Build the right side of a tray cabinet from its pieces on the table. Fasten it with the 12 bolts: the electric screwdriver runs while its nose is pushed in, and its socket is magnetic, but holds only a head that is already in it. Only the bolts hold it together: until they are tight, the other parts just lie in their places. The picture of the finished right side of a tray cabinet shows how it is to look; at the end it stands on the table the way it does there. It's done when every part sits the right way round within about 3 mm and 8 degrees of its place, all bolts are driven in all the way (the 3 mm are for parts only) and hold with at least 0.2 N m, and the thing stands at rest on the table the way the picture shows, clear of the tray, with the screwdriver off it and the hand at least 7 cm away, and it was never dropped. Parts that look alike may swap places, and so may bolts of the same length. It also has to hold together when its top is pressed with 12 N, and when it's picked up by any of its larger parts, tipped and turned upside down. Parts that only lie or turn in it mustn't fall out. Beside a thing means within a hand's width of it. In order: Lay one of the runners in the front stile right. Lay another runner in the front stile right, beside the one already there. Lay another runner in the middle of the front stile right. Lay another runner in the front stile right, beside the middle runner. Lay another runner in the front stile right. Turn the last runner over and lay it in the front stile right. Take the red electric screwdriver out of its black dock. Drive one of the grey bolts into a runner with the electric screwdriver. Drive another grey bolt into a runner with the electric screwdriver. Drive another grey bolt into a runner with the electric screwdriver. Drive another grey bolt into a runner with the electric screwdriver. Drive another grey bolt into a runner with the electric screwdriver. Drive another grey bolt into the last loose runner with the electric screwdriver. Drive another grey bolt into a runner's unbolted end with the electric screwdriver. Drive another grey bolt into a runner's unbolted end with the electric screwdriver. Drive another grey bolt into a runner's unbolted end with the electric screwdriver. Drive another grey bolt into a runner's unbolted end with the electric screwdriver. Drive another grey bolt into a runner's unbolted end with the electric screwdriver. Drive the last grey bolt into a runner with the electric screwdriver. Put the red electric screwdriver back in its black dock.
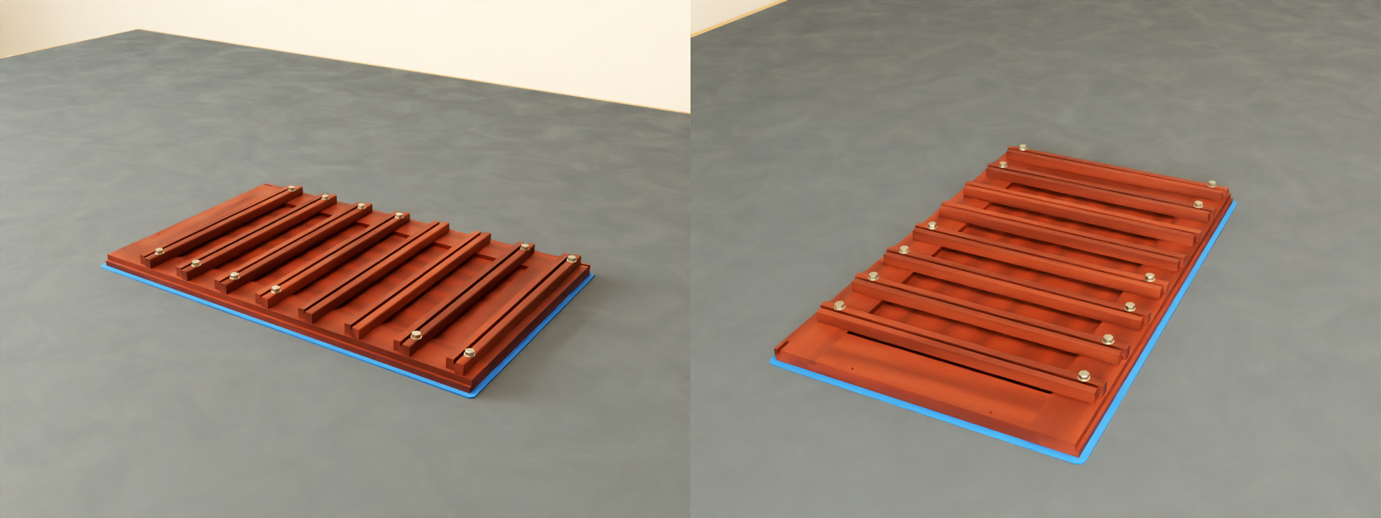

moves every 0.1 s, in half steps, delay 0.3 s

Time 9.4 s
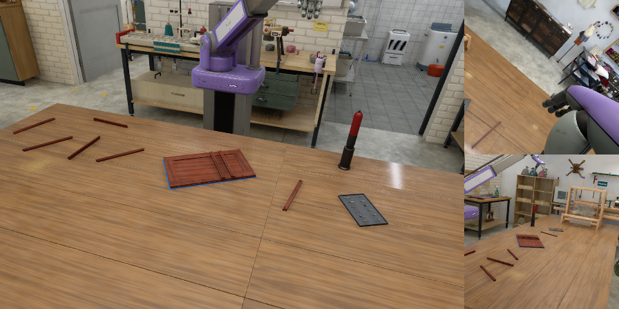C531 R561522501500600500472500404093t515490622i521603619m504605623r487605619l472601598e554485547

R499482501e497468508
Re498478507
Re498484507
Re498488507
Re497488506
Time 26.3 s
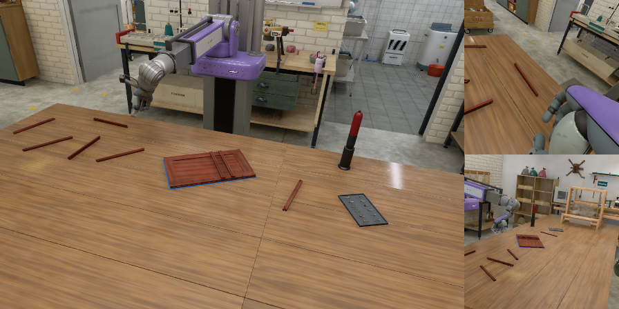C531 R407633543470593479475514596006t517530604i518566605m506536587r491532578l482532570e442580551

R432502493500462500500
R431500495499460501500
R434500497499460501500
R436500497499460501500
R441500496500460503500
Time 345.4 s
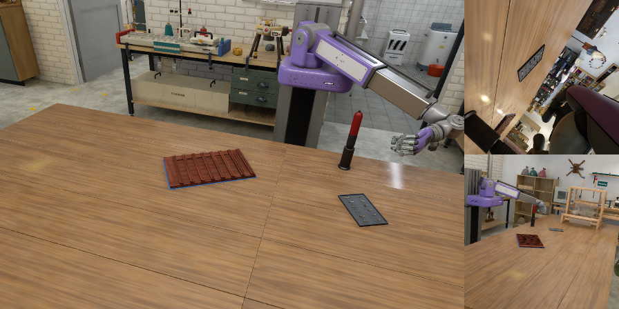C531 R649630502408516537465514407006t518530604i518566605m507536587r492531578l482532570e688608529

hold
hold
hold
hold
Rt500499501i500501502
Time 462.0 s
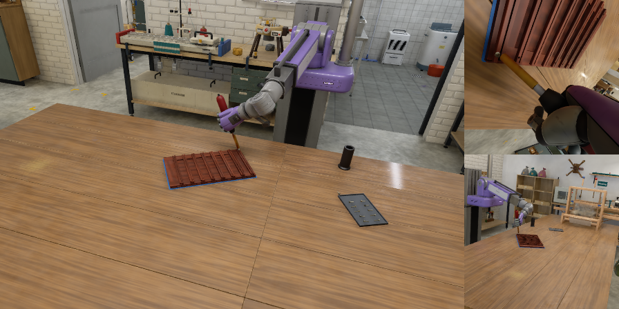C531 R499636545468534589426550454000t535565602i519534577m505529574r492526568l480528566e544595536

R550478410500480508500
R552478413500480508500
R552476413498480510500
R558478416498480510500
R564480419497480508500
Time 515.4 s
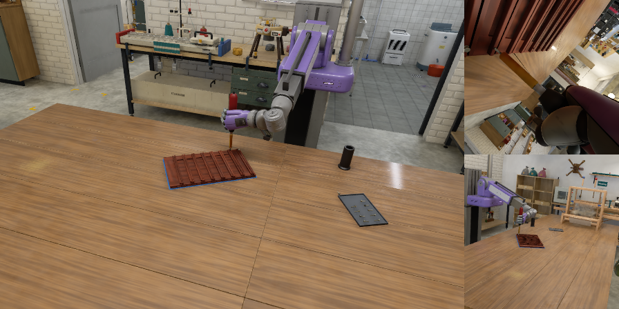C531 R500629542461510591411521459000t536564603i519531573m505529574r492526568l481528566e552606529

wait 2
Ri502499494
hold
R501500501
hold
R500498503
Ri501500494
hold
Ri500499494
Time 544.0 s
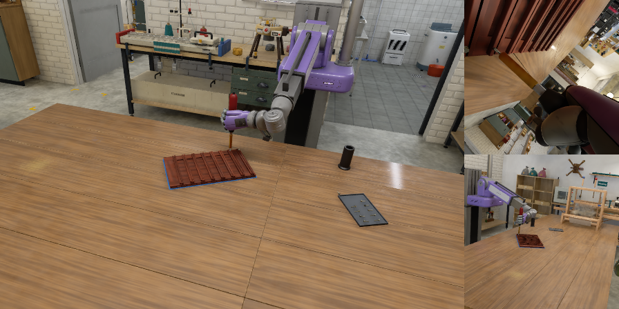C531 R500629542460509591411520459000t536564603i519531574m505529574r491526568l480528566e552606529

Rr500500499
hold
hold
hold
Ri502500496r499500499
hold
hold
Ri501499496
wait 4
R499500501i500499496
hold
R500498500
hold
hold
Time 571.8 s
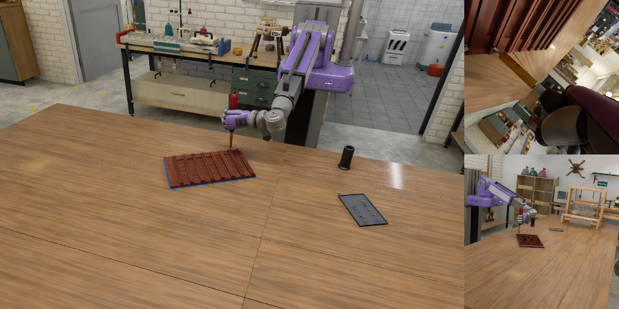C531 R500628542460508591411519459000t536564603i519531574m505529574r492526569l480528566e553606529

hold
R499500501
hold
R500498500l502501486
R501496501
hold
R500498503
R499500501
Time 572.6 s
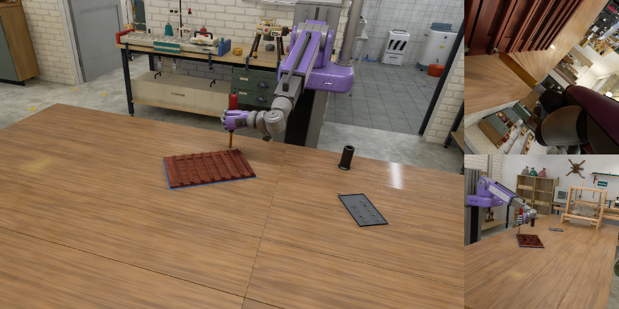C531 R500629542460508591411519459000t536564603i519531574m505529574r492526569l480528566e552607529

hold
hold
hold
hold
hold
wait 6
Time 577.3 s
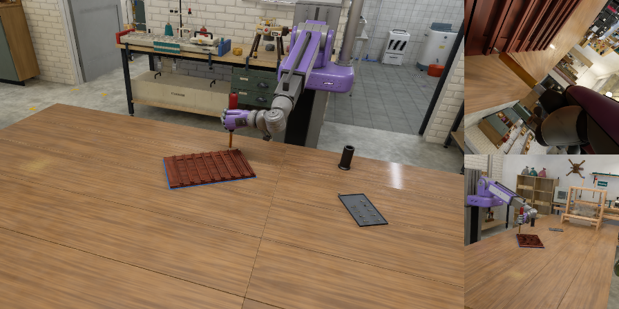C531 R500628540460508591411519459000t536564603i519531574m505529574r492526569l480528566e552606528

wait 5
Ri501500496
hold
hold
R500498503
R501498507
R501498510
R501500510
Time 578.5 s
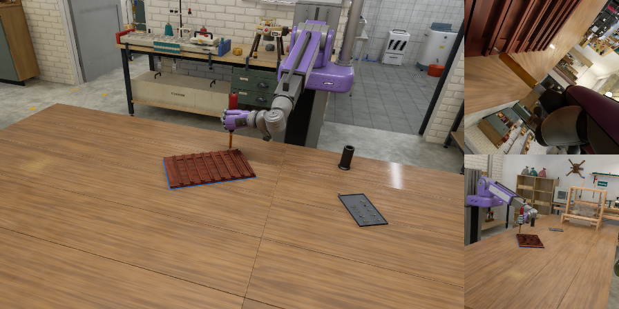C531 R500628540460508591411519459000t536564603i519532573m505529574r492526569l480528566e552606528

R501500507
R501498504500500500500
hold
R500498503i502499497
hold
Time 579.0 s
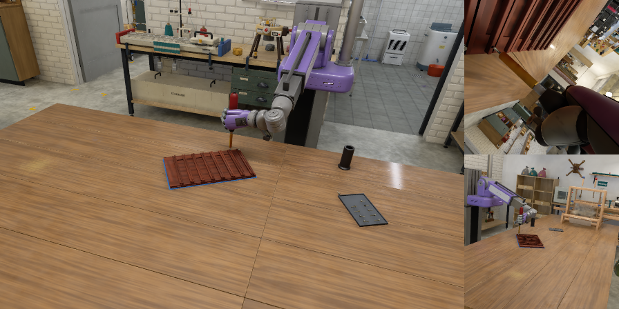C531 R500628542460508591411519459000t536564603i519532573m505529574r492526569l480528566e553606529

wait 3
Ri501499497
hold
hold
Ri500499496l502501486
hold
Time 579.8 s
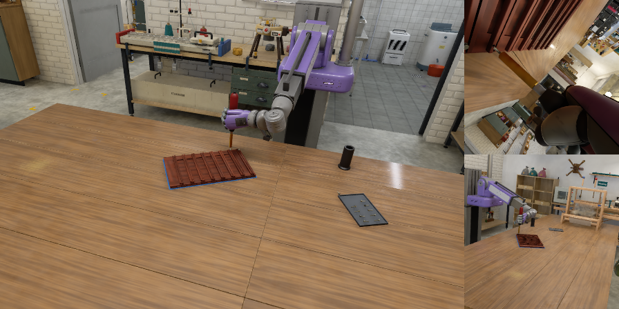C531 R500628542460508591411519460000t536564603i519532574m505529574r492526569l480528566e553606529

hold
R500498500
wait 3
R499500501
hold
R500498503
hold
R501498501
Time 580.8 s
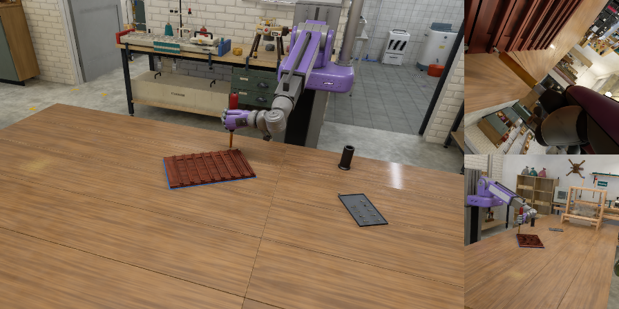C531 R500628542460508591411519460000t536564603i519532573m505529574r492526569l481528566e553607529

hold
hold
R499498501
hold
hold
hold
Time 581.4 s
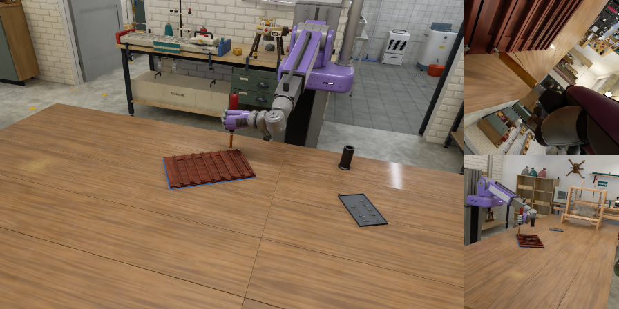C531 R500628542460508591411519460000t536564603i519532573m505529574r492526569l481528566e553607529

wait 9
R500500503
hold
R500498500
hold
hold
R500498503
hold
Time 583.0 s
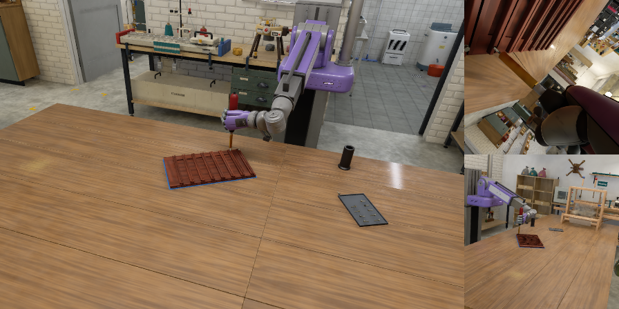C531 R500629541460508591411519460000t536564603i519532573m505529574r492526569l481528566e553607529

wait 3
R499500501
Ri501498497
R500498503l501501487
hold
hold
R500498500
Ri501499496
hold
Rl502501486
hold
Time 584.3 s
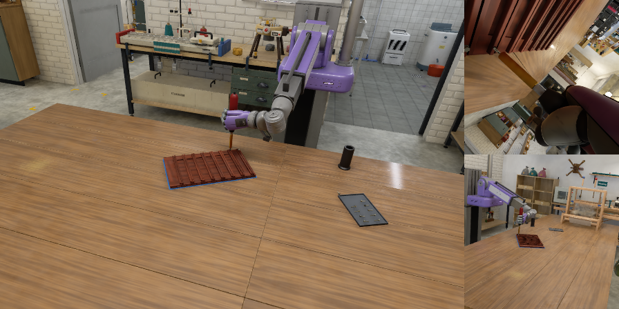C531 R500629542460508591411519459000t536564603i519532573m505529574r492526569l480528566e553607529

hold
Ri501500496
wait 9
R499500501i501499497
hold
hold
R501498501
hold
hold
R499498501
hold
hold
hold
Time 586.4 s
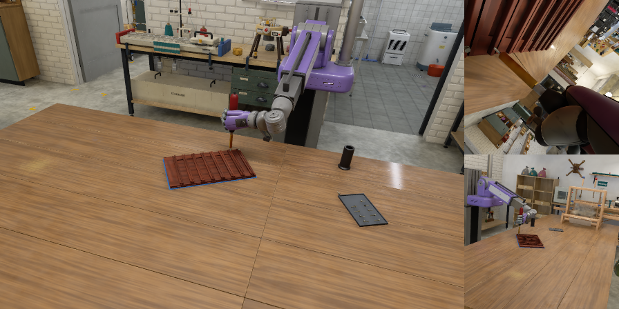C531 R500629542460508591411519459000t536564603i519532574m505529574r492526569l480528566e553607529

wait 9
R500496503
R500494503497500500500
R500492503
R500492503
hold
hold
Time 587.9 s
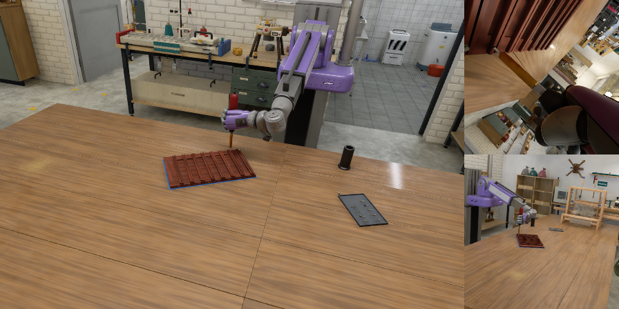C531 R500628542460508591411519459000t536564603i519532574m505529574r492526569l480528566e553607529

hold
Ri500498496
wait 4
Ri501499496
hold
hold
hold
R500500500
Ri501500497
R500498503
hold
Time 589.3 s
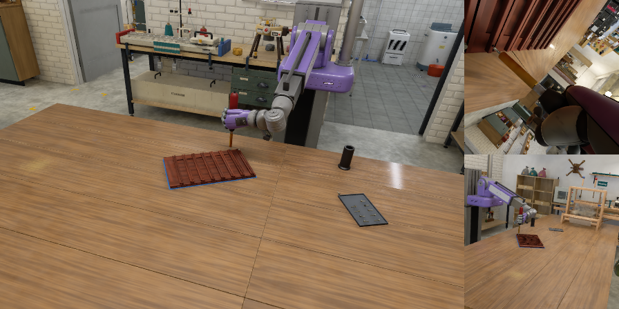C531 R500628542460508591411519459000t536564603i519531573m505529574r492526569l480528566e553606529

R500498503
R500500500
hold
hold
hold
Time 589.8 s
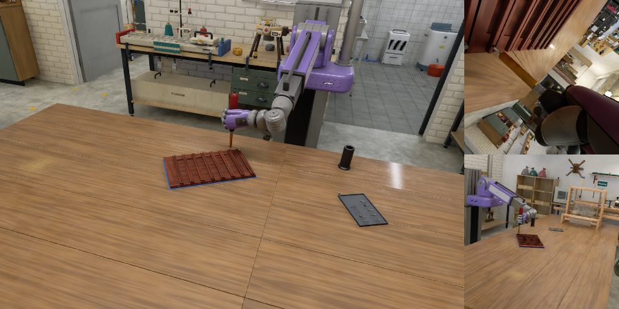C531 R500628542460508591411519459000t536564603i519532574m505529574r492526569l480528566e553606529

hold
hold
hold
hold
hold
hold
hold
hold
hold
Ri501499496
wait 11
Ri502498497
R499500501
hold
R500498503i501499496
hold
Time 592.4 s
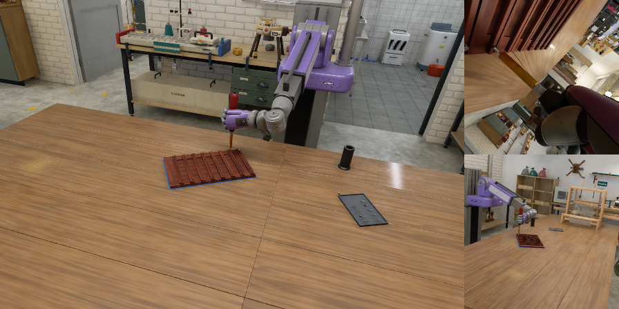C531 R500628542460508591411519459000t536564603i519531574m505529574r492526569l480528566e553607529

hold
R500498500
hold
hold
Ri500499496
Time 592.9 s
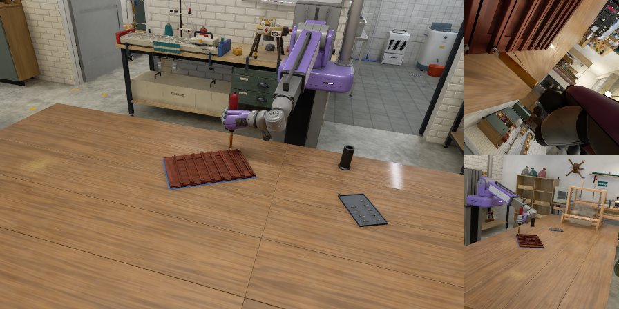C531 R500628542460508591411519459000t536564603i520531574m505529574r492526569l480528566e553607529

hold
hold
R500500503
hold
R499498501
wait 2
R501498501
hold
Ri501500496
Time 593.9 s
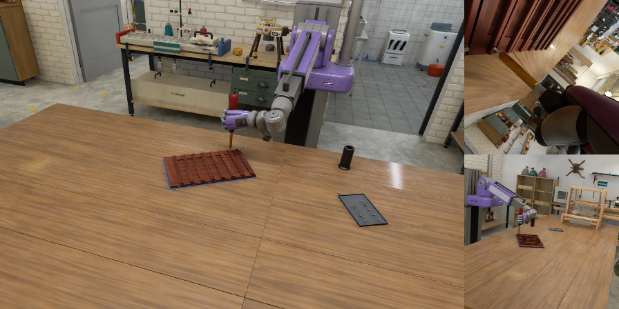C531 R500629542460508591411519459000t536564603i519531573m505529574r492526569l480528566e553607529

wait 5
Ri501499497
hold
R499500501
hold
R500498503
hold
hold
R500498500
hold
hold
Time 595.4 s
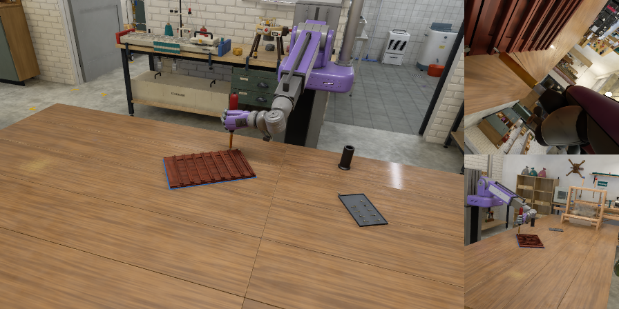C531 R500629542460508591411519459000t536564603i519532573m505529574r492526569l480528566e553607529

Ri501498497
hold
R500500503
hold
R499498501
Rl502501486
Ri501499496
hold
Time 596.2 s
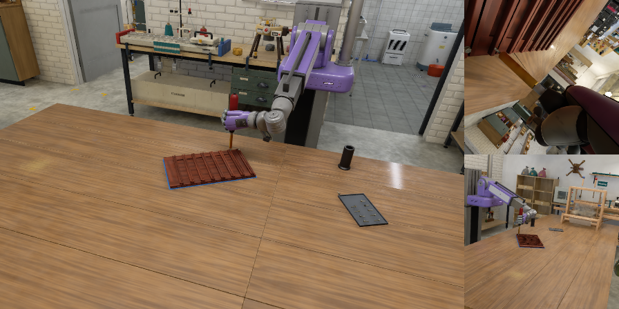C531 R500629542460508591411519459000t536564603i519531574m505529574r492526569l480528566e553607529

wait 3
R500494503
R500492503i501500496
R499490501
R500492500
hold
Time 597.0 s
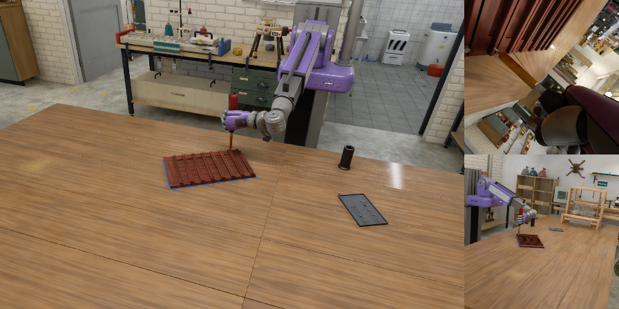C531 R500629542460508591411519459000t536564603i519531574m505529574r492526569l480528566e553607529

R501496501
hold
hold
hold
hold
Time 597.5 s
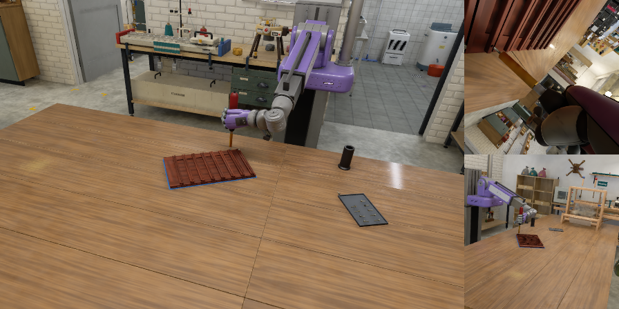C531 R500628542460508591411519459000t536564603i519532573m505529574r492526569l480528566e553606529

hold
Ri500499497
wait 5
R499500501i501498497
hold
R499498501
hold
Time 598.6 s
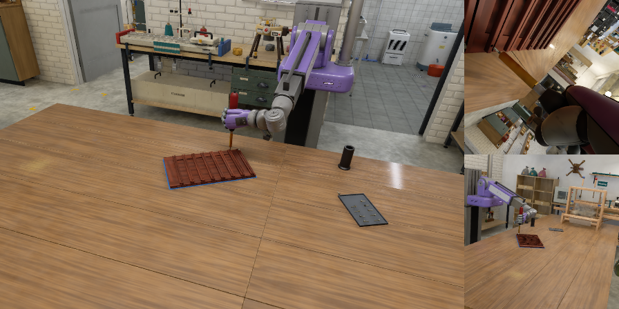C531 R500628542460508591411519459000t536564603i519532573m505529574r492526569l480528566e553606529

hold
hold
R501500501
Ri501499496
hold
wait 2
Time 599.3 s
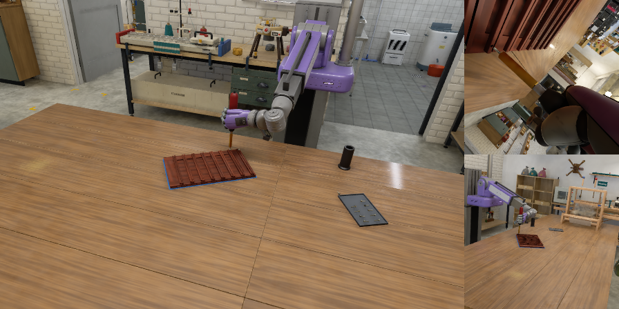C531 R500628542460508591411519459000t536564603i519531574m505529574r492526569l480528566e553606529

hold
Ri501500497
hold
hold
hold
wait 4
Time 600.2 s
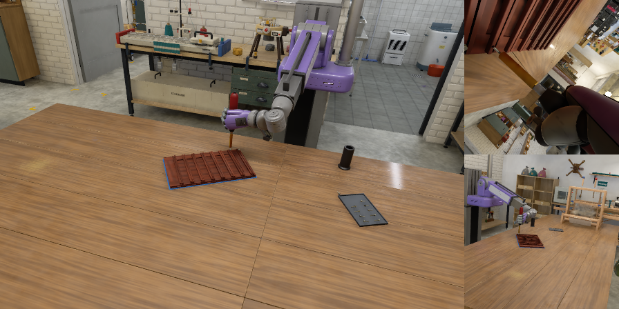C531 R500628542460508591411519459000t536564603i519532574m505529574r492526569l480528566e553606529

Ri502499497
hold
hold
Rl501501486
R499500501
Ri501499496
R500498503
hold
Ri500499496l502501486
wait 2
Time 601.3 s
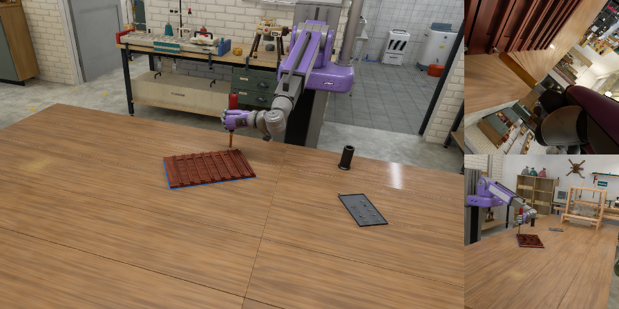C531 R500628542460508591411519459000t536564603i520532574m505529574r492526569l480528566e553606529

hold
R499500501
hold
R500498500
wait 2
R500498503
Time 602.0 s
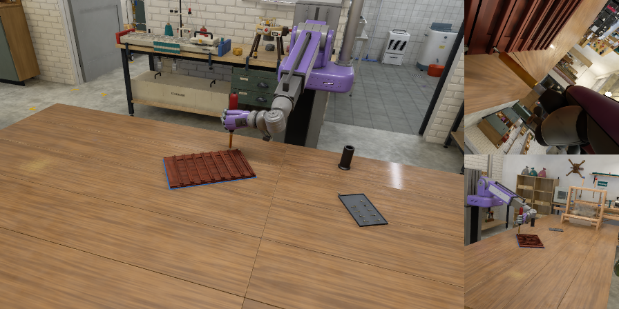C531 R500628542460508591411519459000t536564603i519532573m505529574r492526569l480528566e553607529

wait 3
R499500501
hold
R499498501
R501496501
hold
R501500501
R499500501
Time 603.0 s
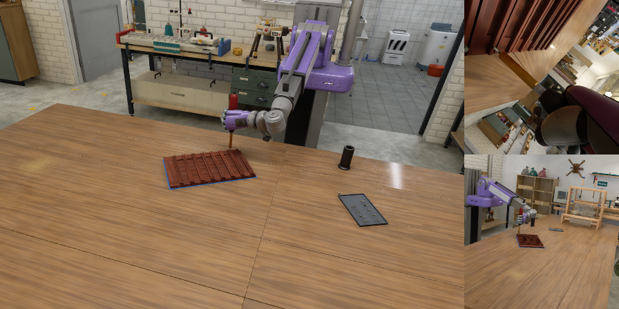C531 R500629542460508591411519459000t536564603i519532573m505529574r492526569l480528566e553607529

R499498501
hold
Ri501498497
hold
hold
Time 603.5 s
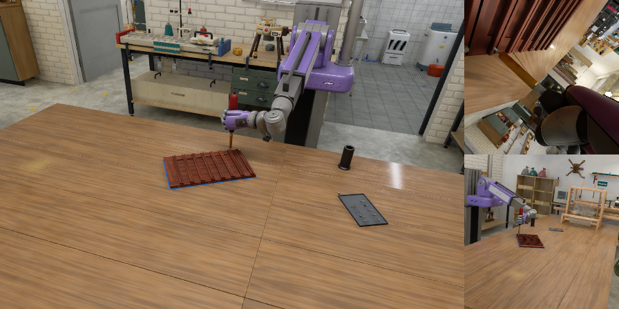C531 R500629542460508591411519459000t536564603i519532573m505529574r492526569l480528566e553607529

hold
hold
hold
Ri501499497
hold
hold
hold
Ri501500496
R500500503
hold
R501498501
hold
hold
R499498501
hold
hold
hold
Ri501499497
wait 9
R500494500
R500490497
R499490493
R497492491
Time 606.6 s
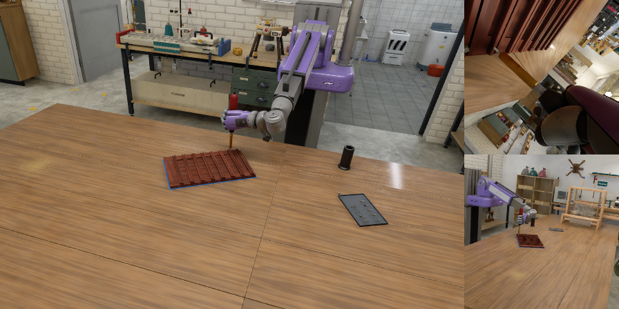C531 R500629542460508591411519459000t536564603i519532574m505529574r492526569l480528566e553607529

hold
hold
hold
hold
hold
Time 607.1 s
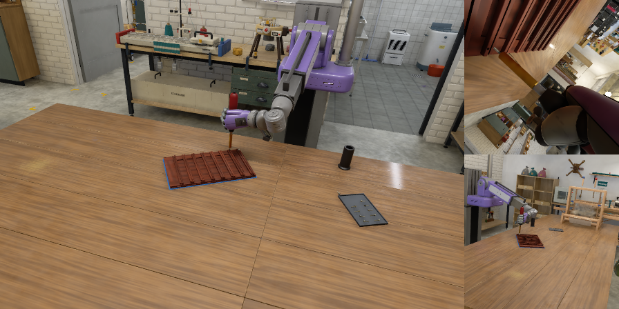C531 R500627540460508591411519459000t536564603i519532574m505529574r492526569l480528566e552606528

hold
hold
hold
Ri500498497
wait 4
Ri501499496
hold
hold
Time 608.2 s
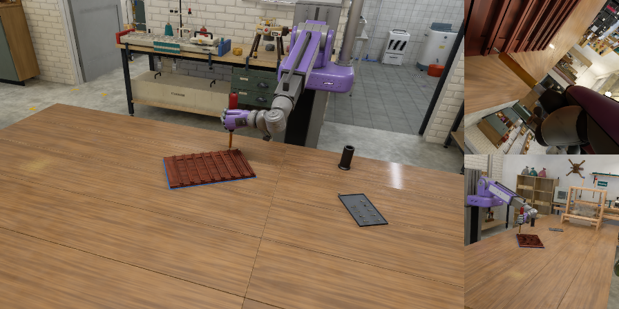C531 R500627540460508591411519459000t536564603i519531574m505529574r492526569l480528566e552606528

Ri501500497
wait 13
Ri501499497
hold
hold
hold
hold
hold
R501498504
R501500507
R503500509
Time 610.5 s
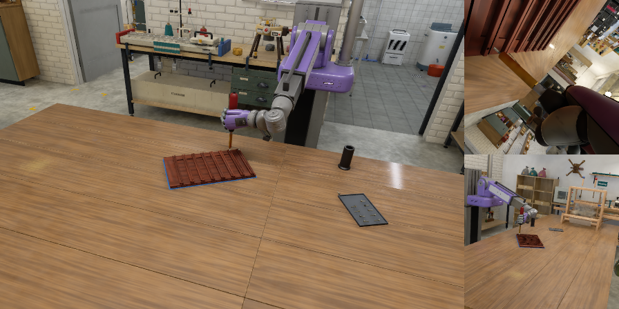C531 R500627540460508591411519459000t536564603i519532574m505529574r492526569l480528566e552606528

R501500507
R501498504
hold
hold
hold
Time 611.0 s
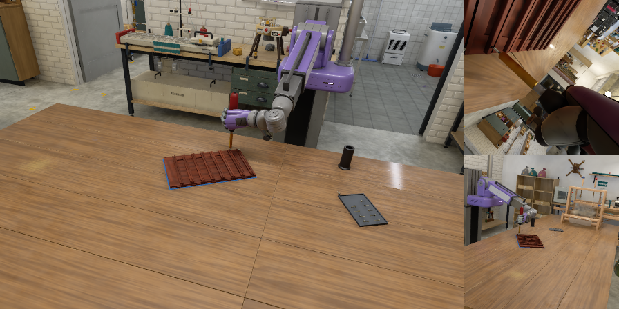C531 R500628541460508591411519459000t536564603i519532574m505529574r492526569l480528566e553606529

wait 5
Rl501501486
R500500503
Ri502498497
hold
R500498503
R500500503i501499496
Rl502501486
hold
R500500503
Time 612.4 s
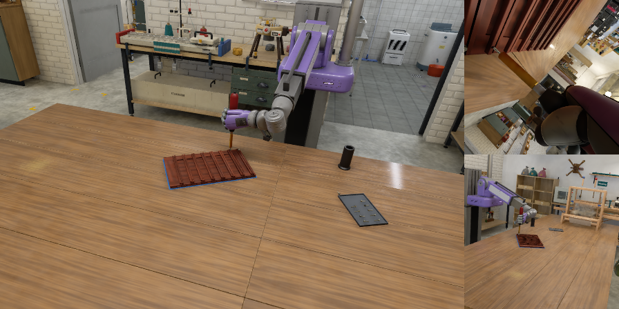C531 R500628541460508591411519459000t536564603i520531574m505529574r492526569l480528566e553606529

hold
hold
Ri500499496
hold
hold
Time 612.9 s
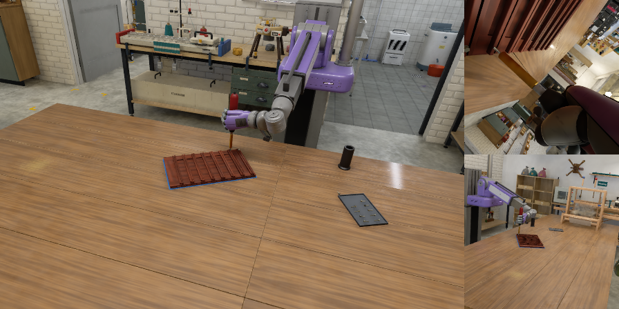C531 R500629542460508591411519459000t536564603i519531573m505529574r492526569l480528566e553607529

hold
hold
hold
Ri501500496
R500500500
hold
hold
R500498503
Rl502501485
R500500503i501499497
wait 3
